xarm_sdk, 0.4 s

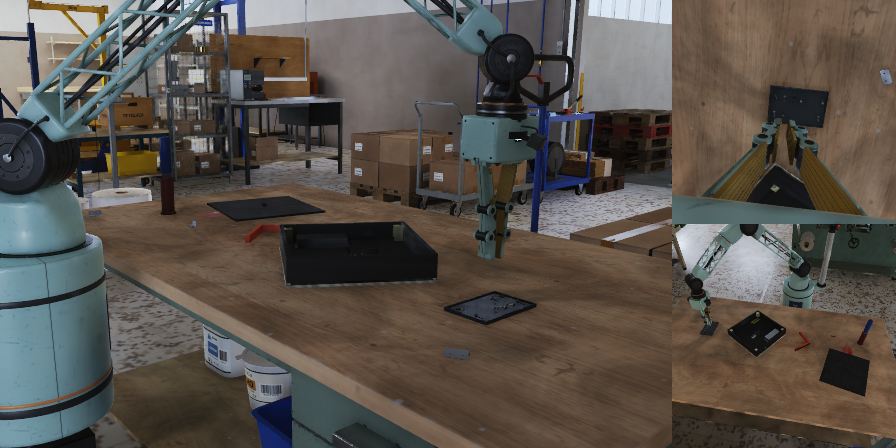R 666 -593 108, -1 2 -100, -100 3 1, 12. Base. Camera -322 -1336 419, 62 75 -22, 77 -64 0
arm.set_servo_cartesian([666.4, -592.7, 107.9, 179.5, 1.0, -91.9])
arm.set_gripper_position(59)
base.move(0.0, 0.0, 0.0)

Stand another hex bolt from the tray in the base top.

arm.set_servo_cartesian([670.9, -628.9, 56.6, 180.0, 0.0, -88.9])
base.move(0.0, 0.1, 0.0)
